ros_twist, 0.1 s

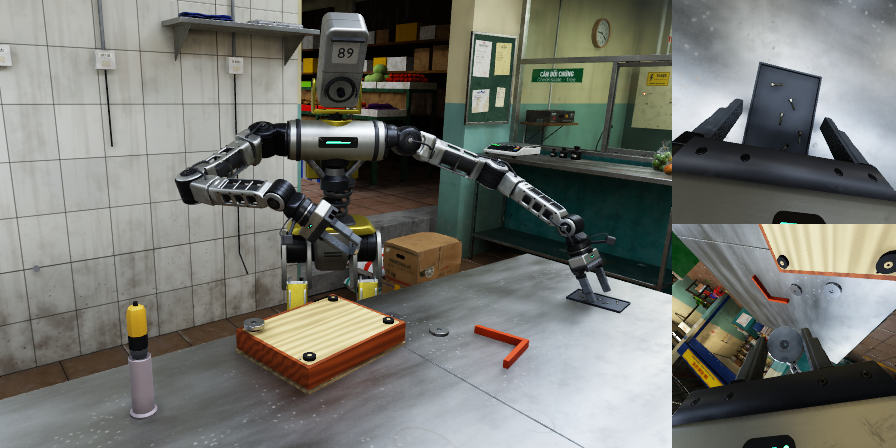R 482 -10 220, 18 81 -56, -68 -31 -67, 47. L 356 740 27, 38 32 -87, 63 -77 0, 109. Base. Camera 1701 -193 587, -96 12 -25, 11 99 2

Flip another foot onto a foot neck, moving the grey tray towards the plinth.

right_twist: {linear: {x: 0.000, y: 0.000, z: 0.000}, angular: {x: 0.00, y: 0.00, z: 0.00}}
right_gripper: {position: 0.037}
left_twist: {linear: {x: 0.004, y: 0.009, z: -0.026}, angular: {x: 0.00, y: 0.00, z: 0.00}}
left_gripper: {position: 0.109}
cmd_vel: {linear: {x: 0.000, y: 0.000}, angular: {z: 0.00}}
